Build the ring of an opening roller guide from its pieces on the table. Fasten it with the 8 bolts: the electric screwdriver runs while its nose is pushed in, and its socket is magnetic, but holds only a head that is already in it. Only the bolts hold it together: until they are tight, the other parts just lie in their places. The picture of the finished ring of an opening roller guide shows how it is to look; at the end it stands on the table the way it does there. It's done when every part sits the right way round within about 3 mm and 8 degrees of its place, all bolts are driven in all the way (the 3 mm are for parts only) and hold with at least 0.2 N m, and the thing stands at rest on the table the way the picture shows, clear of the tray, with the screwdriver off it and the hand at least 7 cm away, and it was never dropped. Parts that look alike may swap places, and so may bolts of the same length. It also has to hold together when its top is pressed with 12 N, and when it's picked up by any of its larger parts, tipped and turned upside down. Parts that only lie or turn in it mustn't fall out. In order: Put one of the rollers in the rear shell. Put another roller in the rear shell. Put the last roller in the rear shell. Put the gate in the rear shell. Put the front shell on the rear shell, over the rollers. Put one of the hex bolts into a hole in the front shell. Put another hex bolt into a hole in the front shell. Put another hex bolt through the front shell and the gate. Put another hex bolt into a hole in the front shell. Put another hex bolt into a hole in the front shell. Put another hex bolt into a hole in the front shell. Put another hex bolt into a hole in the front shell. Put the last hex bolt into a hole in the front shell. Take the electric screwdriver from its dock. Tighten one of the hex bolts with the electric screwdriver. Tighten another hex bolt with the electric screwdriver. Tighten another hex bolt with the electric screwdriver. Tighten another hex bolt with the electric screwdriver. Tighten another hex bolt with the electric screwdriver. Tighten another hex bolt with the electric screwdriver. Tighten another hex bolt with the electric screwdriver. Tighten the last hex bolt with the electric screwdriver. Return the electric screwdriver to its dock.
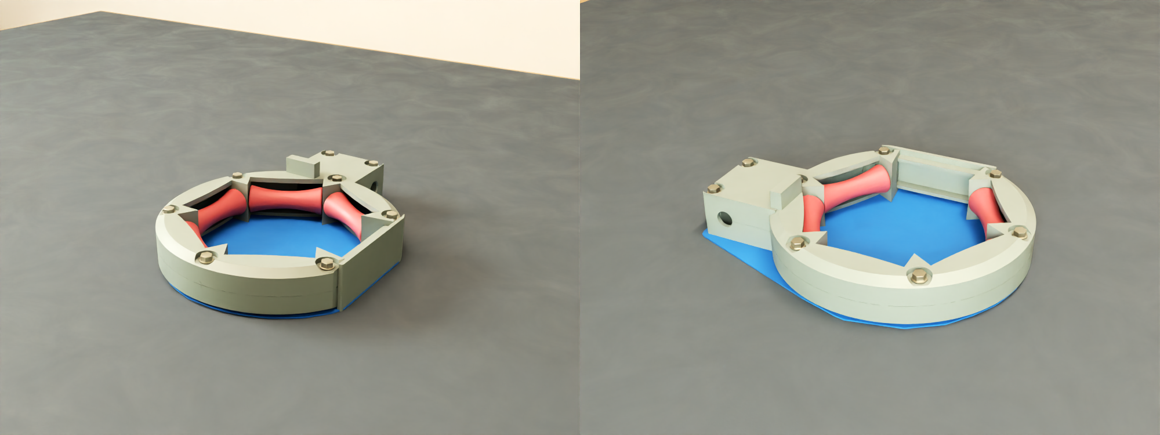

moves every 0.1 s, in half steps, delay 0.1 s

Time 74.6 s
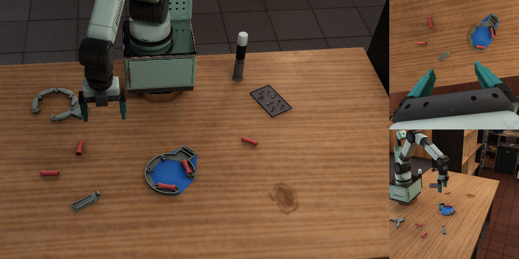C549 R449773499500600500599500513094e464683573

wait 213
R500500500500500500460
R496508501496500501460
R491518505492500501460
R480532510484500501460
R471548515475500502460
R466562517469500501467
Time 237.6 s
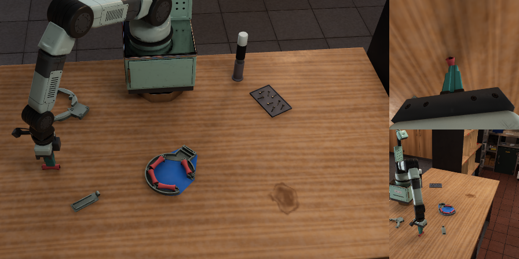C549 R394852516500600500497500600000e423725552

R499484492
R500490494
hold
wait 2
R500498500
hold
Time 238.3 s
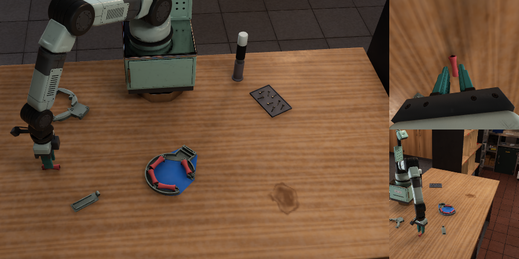C549 R394849515500600500497500600024e424724552

hold
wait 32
R500502500
R500506500496500499500
R500512500492502501500
R501520502489502499500
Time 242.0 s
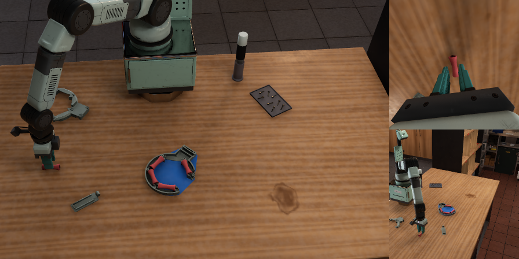C549 R394849515500600498498502600024e423724553

R501526502489500499500
R500524500
R500518500498500501500
R502510499
hold
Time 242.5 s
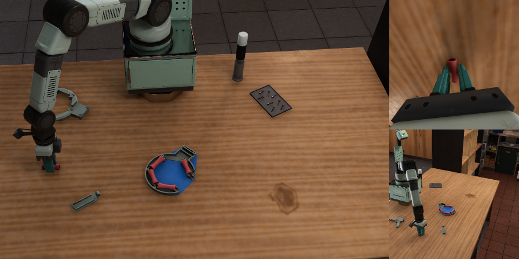C549 R395855515500600492498508600024e419727554

R500500500
R500500500500500500476
hold
hold
hold
hold
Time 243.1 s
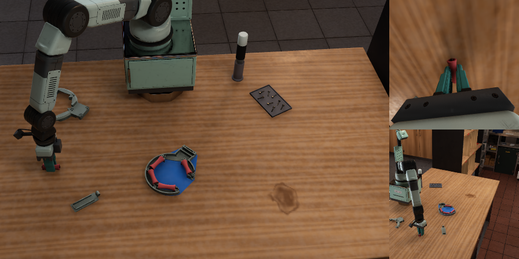C549 R395855515500600492498508600015e419727554

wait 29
R500494500
R504482501
R517466501502502499500e525468498
R537450503506502500500
R557444507508502499500
R583454509510504499500
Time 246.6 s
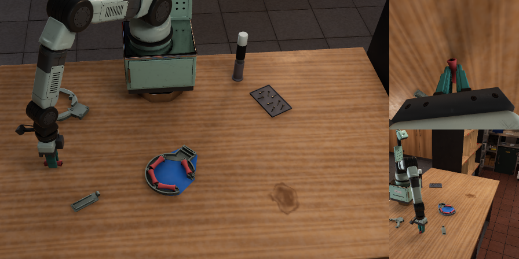C549 R399849515500600494499506600015e424721554

R598468511512506498500
R604482511512506498500
R609490512513504500500
R607496512515504500500
R605498513514504498500e581492478
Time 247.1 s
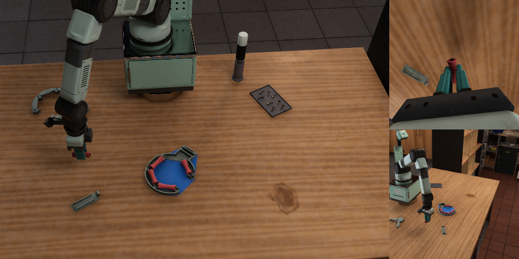C549 R425841518501600503503497600015e444710550

R602502512512504498500
R603504514512504498500
R605502515512504498500
R610500516512506498500
R609500514513506500500
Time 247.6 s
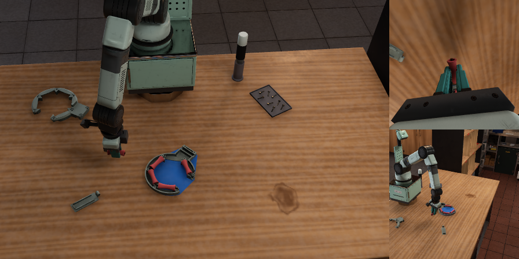C549 R453841522502599515507485599015e464709545

R607500512513504500500
R609502514512504498500
R607508514512504498500e568514497
R598516513512504498500
R585526511510504499500
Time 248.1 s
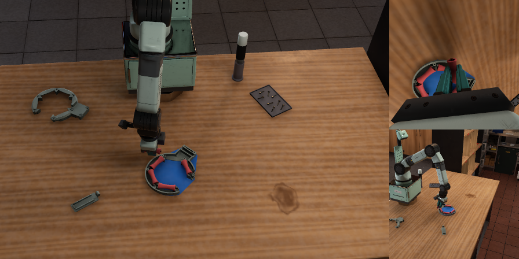C549 R483841525503596526512474596015e484711544

R564536509508504498500
R540538506
R518528503
R506518500500500500500
hold
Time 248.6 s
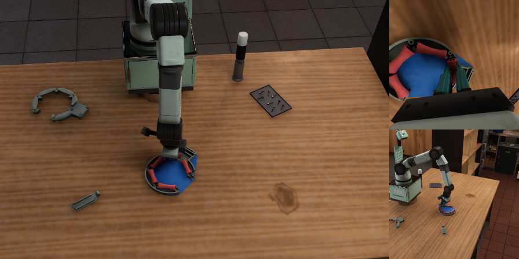C549 R497850527505595532514468594015e492719541

hold
hold
hold
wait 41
R500502500502500506500
R497504499502500514500
